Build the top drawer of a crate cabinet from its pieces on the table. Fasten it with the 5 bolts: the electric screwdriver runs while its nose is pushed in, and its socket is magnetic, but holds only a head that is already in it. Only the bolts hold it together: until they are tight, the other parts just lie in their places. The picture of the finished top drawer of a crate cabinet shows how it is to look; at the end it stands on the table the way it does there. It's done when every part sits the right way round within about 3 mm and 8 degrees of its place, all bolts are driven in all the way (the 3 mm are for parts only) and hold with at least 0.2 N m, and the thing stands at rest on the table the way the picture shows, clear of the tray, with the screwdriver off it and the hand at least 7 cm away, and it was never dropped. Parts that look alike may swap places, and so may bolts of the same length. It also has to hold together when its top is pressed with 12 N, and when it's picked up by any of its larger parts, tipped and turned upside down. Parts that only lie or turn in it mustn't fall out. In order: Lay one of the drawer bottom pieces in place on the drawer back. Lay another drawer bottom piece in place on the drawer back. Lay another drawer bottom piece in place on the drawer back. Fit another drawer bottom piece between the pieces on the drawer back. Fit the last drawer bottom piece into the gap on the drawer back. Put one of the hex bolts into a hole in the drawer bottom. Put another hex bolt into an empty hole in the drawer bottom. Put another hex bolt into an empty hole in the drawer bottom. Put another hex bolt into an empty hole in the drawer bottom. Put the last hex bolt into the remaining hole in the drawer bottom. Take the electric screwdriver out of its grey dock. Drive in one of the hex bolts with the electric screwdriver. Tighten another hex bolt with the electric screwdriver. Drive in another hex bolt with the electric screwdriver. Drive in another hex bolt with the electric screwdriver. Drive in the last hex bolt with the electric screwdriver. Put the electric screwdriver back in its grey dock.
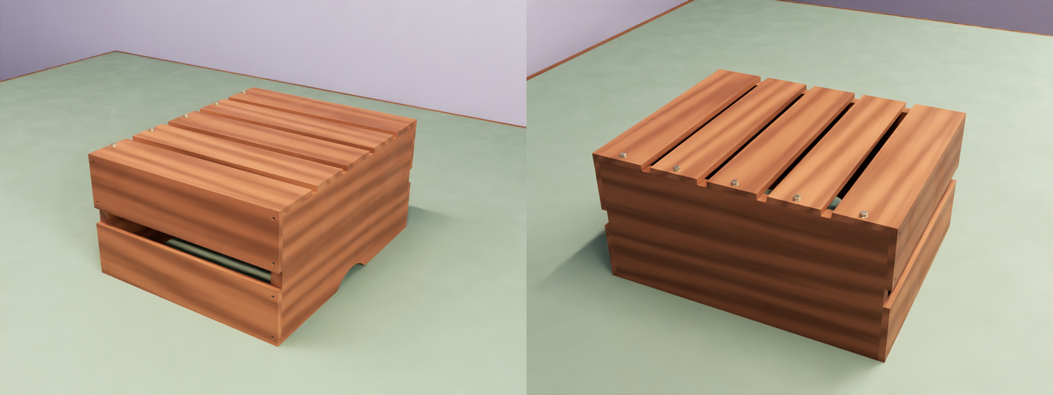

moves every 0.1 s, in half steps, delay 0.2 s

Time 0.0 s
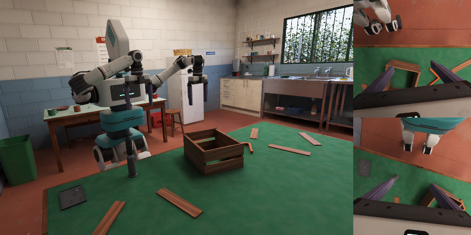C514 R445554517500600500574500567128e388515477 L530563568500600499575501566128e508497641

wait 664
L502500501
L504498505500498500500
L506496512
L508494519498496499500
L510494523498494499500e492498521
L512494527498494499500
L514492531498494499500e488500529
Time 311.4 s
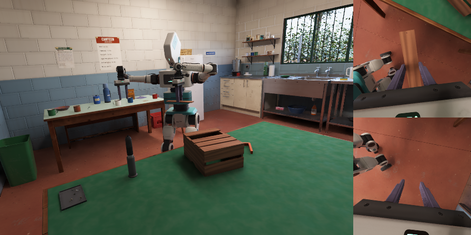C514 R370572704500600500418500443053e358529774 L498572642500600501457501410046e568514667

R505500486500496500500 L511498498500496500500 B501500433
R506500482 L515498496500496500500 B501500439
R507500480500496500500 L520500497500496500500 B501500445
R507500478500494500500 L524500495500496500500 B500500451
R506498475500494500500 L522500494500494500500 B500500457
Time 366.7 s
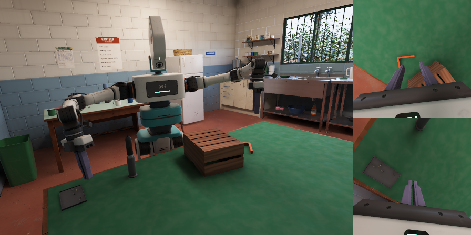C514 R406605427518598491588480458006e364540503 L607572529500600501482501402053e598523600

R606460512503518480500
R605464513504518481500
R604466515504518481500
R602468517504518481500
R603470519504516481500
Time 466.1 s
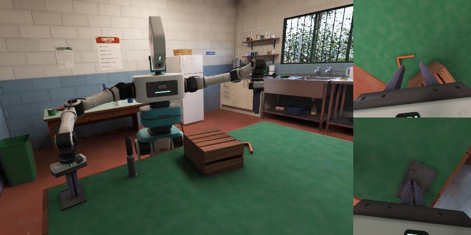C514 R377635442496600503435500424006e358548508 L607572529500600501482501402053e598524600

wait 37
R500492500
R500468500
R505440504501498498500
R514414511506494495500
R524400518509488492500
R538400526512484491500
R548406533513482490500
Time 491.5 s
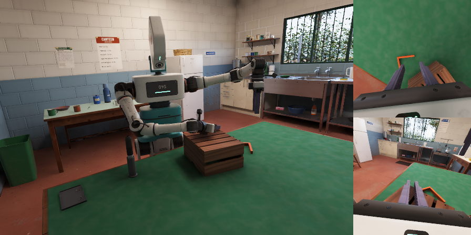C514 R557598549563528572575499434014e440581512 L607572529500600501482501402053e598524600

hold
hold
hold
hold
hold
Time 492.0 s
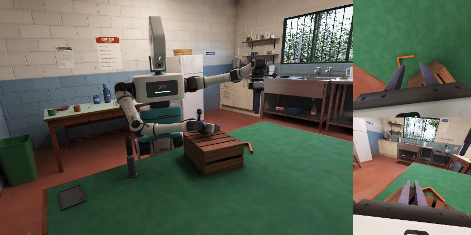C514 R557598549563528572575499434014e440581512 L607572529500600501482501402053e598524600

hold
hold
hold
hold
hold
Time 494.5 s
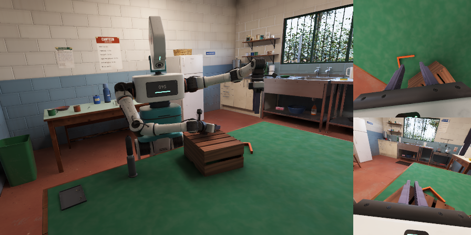C514 R557598549563528572575499434014e440581512 L607572529500600501482501402053e598524600

hold
hold
hold
hold
hold
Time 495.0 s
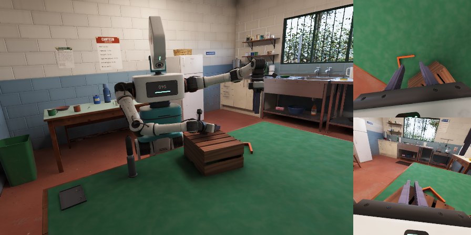C514 R557598549563528572575499434014e440581512 L607572529500600501482501402053e598524600

hold
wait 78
R500492500
R500470497502500501500
R498450486503502510505
R490438460510508527500
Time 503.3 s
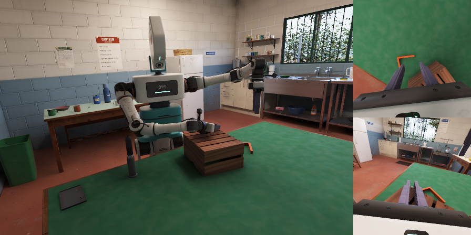C514 R557597549563528572575500434014e440581512 L607572529500600501482501402053e598524600

R480436437516514542503
R459446424518520549500
R442458424517522550500
R430468427518522549500
R423476430518522546500
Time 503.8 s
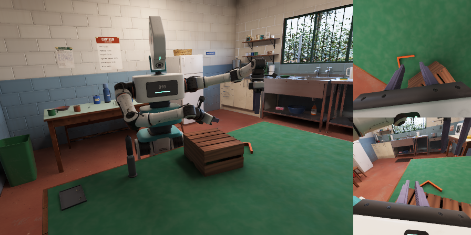C514 R551581535561540568562531427019e438567501 L607572529499600501482501402053e598524600

R419484432516524545500
R416490435515524544503
R414494438514524541500
R411498439513526540504
R410502440513526540500
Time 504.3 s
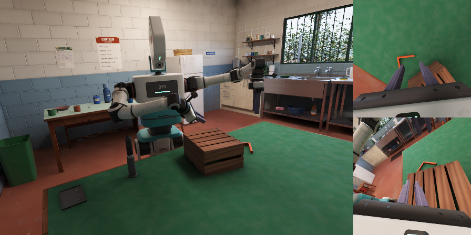C514 R529576516556555562524561425017e422554492 L607572529499600501482501402053e598524600

R410504440512526537500
R410506440511528536500
R408506443511528536500
R406506445509528534500e443466502
R405508447509528534505
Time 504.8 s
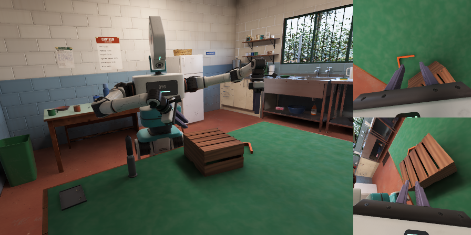C514 R504576499550567555481571432021e404545489 L607572528499600501482501402053e598524600

R405510447508530533500
R405512447506532532503
R402514447507532530500
R402514447506532529504
R404516448506532529500
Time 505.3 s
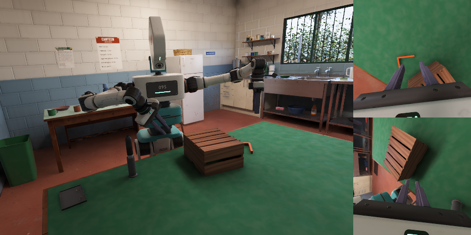C514 R478579485543577547442564449025e388538491 L607571528499600501482501402053e598524600

R404516451506534529500
R403518453504534528500
R403520453502534527500
R404522455502536527500e464486518
R402524457502538527500 Le500498500
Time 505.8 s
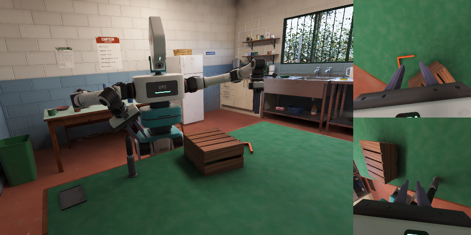C514 R454583472537584539417549473025e375535496 L607572528499600501482501402053e598524600

R401526459501538526500e467492520
R403528460499538524500
R404526458498538523500
R403532463500540523500
R403536463499542522500
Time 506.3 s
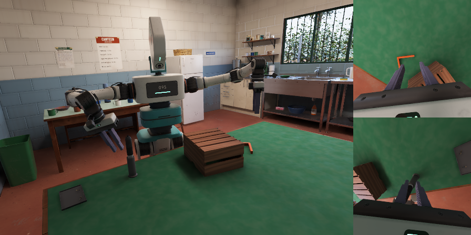C514 R425590459527592528404525510025e366533501 L607571528500600501482501402053e598524600

R402538464497542520500
R404542468496544522500
R404546471494546521500
R407552478493546520500
R409560485494546518500
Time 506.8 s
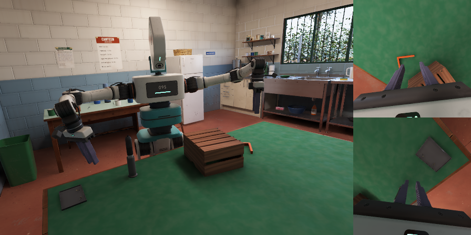C514 R399601449517597517412507548025e359535506 L607571529500600501482501402053e598524600

R418568493492548517500e471508528
R429576502491546516500
R450580510490536513500
R468578513494526508500
R487558508
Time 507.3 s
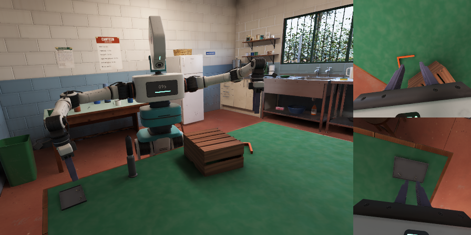C514 R376619446507600505441500580025e352538513 L607572529500600501482501402053e598524600

R498536503499504502500
R502516501
R500504500
hold
hold
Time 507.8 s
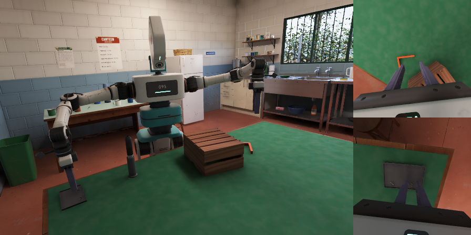C514 R374631448504600503448500585025e350541515 L607572529500600501482501402053e598524600

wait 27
R500502500500498500495
R500506500500496500500
R502512501500494500489
R502514501500492500500
R501514498500494500496
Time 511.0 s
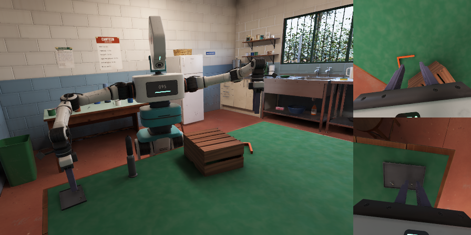C514 R374631448504600503446500584025e350541515 L607572529500600501482501402053e598524600

R500512497
R498510499
R499508502
hold
R500502500
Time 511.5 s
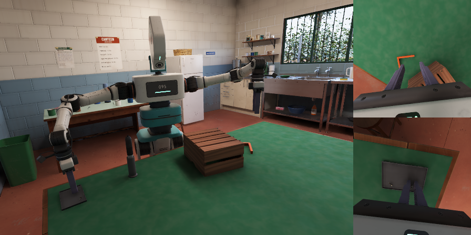C514 R374635448504600503443500582013e351542514 L607572528500600501482501402053e598524600

hold
R500502500500500500487
hold
hold
hold
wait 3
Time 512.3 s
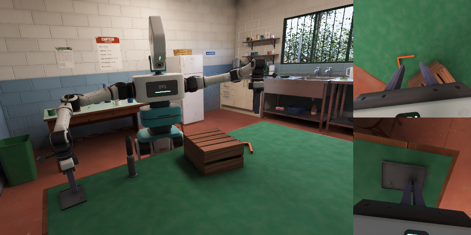C514 R374635448504600503443500582006e351542514 L607572529500600501482501402053e598524600

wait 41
R500496500
R501474498
R508448496500496497500
R526428489503482492500
R546418482506468489500
R566420482505462486500
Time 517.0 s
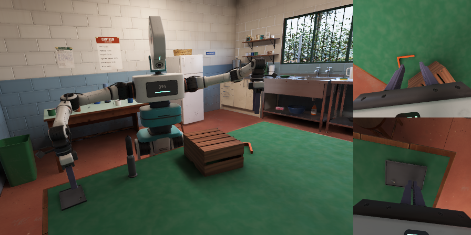C514 R375629448505600503442501582006e350541515 L607572528500600501482501402053e598524600

R577428490505460484500
R586436499503458482500e529482472
R592442504502458481500 Le500502500
R597450510502460481500e528488476
R599454514503462480500 Le500504497
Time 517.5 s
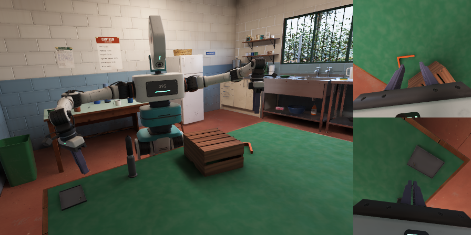C514 R395607445517598511416509554006e357537508 L607571528500600501482501402053e599523600

R601456515500462480500e530488477
R600462520498462479500 Le498504499
R602462521497464478500e529492482
R598468526498466479500
R601466525497466478500
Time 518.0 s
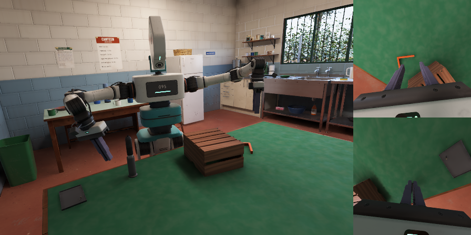C514 R422595450529594519405525520006e365535502 L607572529500600501482501402053e598523600

R601474528494466478500
R603474529494466478500
R603472532495466476500
R603474532494468475500
R602476534491468476500
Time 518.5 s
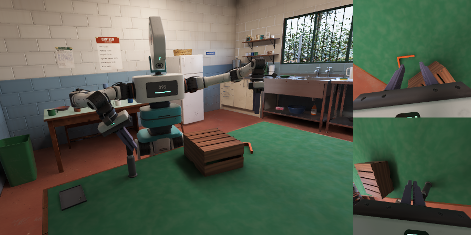C514 R450587458540588527411544488006e374534497 L607571529500600501482501402053e598523600

R601480535491468476500
R598482536491470476500
R601482535490470473500
R600482537489470472500
R600484537488472473500e547508490
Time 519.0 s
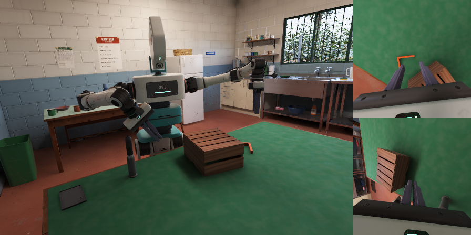C514 R475581466549581533429559462006e385537492 L607572529500600501482501402053e598523600

R598484536486472472500 Le501504498
R598486539486472472500
R600488540487474470500
R599486541486474469500
R598488543483474470500
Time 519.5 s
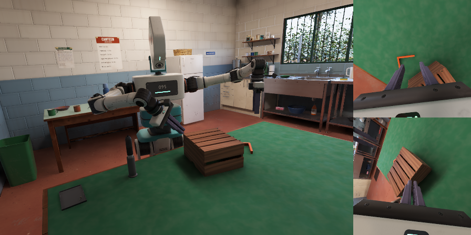C514 R502577477558571539460567438006e400541489 L607572529499600501482501402053e598524600

R598492546483476470500e558516503
R598494549482476467500
R597498547481476466500
R596500549479478464500
R593504552478478463500
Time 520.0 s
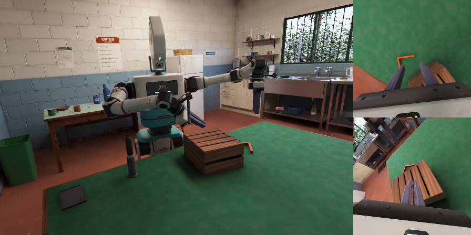C514 R531574491567558546501561421006e417546490 L607572528500600501482501402053e598524600

R591508555478478463500
R586514559477478460500
R580522563474480458500
R571534566472480457500
R557544568472482457500
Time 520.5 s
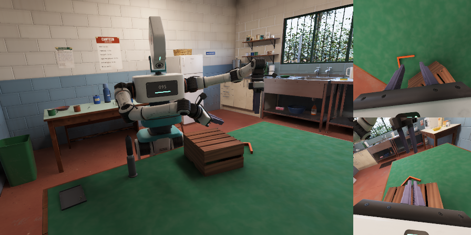C514 R556577506575543551537537415006e434556496 L607572529500600501482501402053e598524600

R536558565473486460500
R518564553478490466500
R506552529489494482500
R501538508
hold
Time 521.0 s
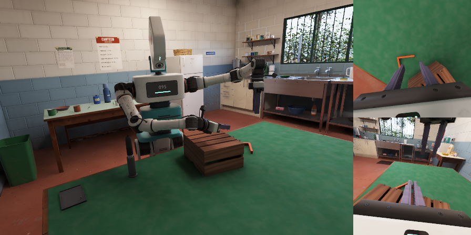C514 R567591522580527553555500417006e441573507 L607571529500600501482501402053e598524600

R500506500
hold
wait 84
R500502500
R500504500
R501506498
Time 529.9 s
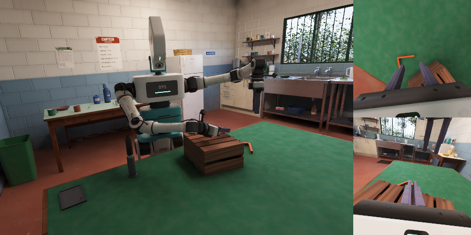C514 R567595522580528554556500417006e442576509 L607572529500600501482501402053e598524600

R501506498
R500506500
R500504500
R500504500
R500504500
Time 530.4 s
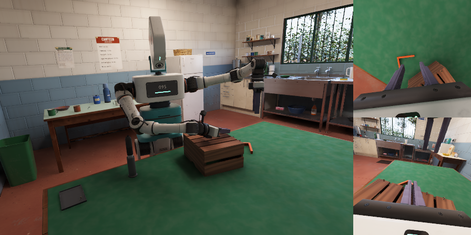C514 R567596522580527554556500417006e442576509 L607572529500600501482501402053e598524600

R500504500
R500504500
R500504500
R500504500
hold
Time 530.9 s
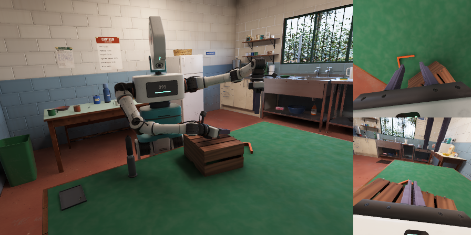C514 R567597522580528554556500417006e442577509 L607572529500600501482501402053e598524600

hold
hold
hold
hold
hold
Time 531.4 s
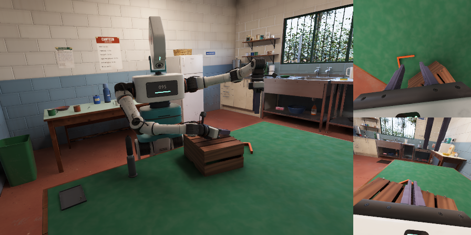C514 R567598522580528554556500417006e442577510 L607572529500600501482501402053e598524600

hold
hold
hold
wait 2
R500502500
R500504500
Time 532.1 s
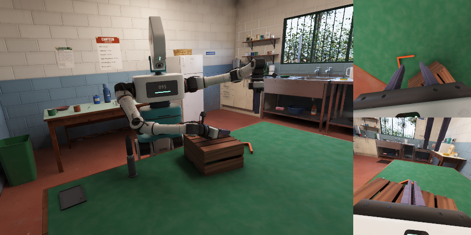C514 R567598522580528554556500417006e442577510 L607572529500600501482501402053e598524600

hold
hold
R500500500498500499514
R500500500498498499508
hold
hold
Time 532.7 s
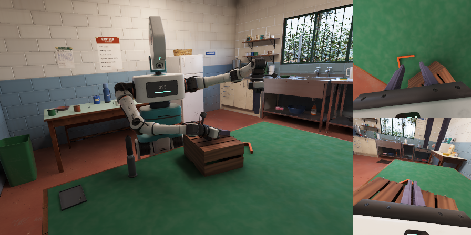C514 R567598522580528553556499417006e442577510 L607572529500600501482501402053e598524600

hold
hold
hold
R500500500500502500504
hold
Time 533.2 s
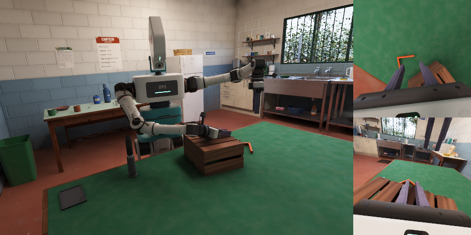C514 R567598522580527554556499417020e443577510 L607572529500600501482501402053e598524600

hold
hold
hold
hold
hold
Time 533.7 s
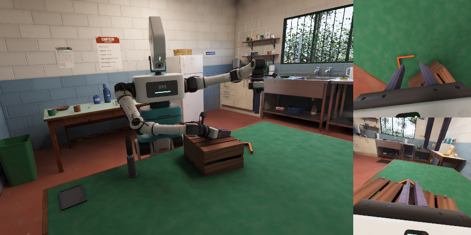C514 R567598522580527553556499417014e442577510 L607572529500600501482501402053e598524600

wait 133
R500498500
R501478498
R499454492499500502505
R491440468494498508500
R483434442488498513503
R466442429484498515500
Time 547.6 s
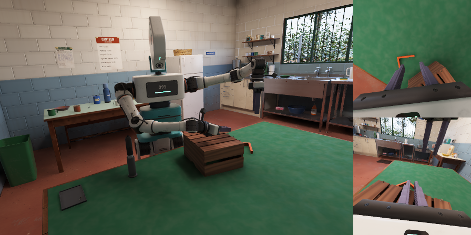C514 R567592521580529553556499417014e442575508 L607572529500600501482501402053e598524600

R445454426482498514500
R428468426482498514500
R421478428484498515500
R416486432485496516500
R414488435486496515503
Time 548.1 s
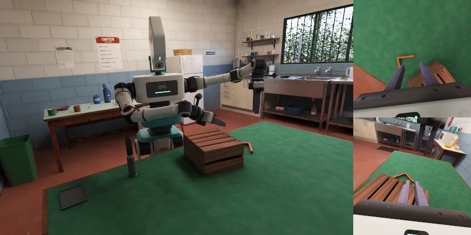C514 R555579503574546549557494418017e436558497 L607572529500600501482501402053e598524600

R410494437485496514500
R406498439485496514504
R405500444488496513500
R405502444488498513500
R405506444486496515500
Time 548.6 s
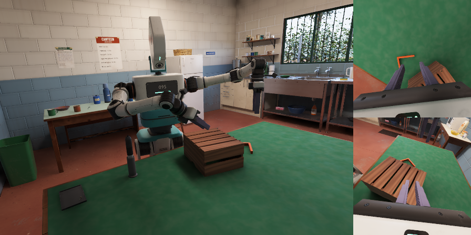C514 R528577483565563542561490421021e422549491 L607572529499600501482501402053e598524600

R404508445486496515500
R402510447488496513500
R401514449488496513503
R402514451489496514500
R403514453489496514500
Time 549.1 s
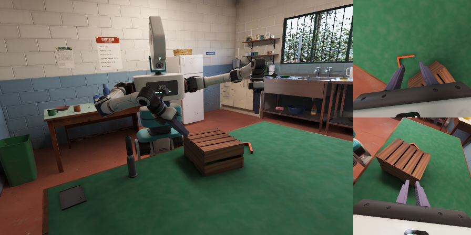C514 R502579468555575536564488424021e408544489 L607572529499600501482501402053e598524600

R400516453486496515500
R398518453488496513504
R399518455489496514500
R400520457489496514500
R398520459486496515500
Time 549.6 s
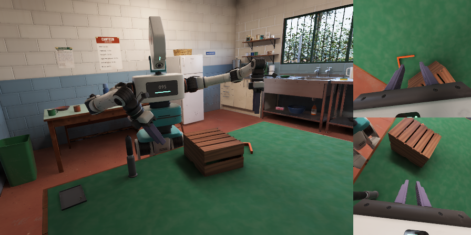C514 R474583455544585528568488428025e396541490 L607572529499600501482501402053e598524600

R398522459488496513500
R400524460489496514504
R400528460489496514500
R399530462488496516497
R396532465488496516500
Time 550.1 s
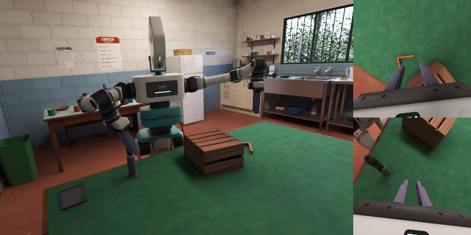C514 R447589444532593520572490432029e386540492 L607572528499600501482501402053e598524600

R397534468489496514500e466494512
R397536471489496514500
R399538472488496516500
R400544477488496516500
R402550481488496516500
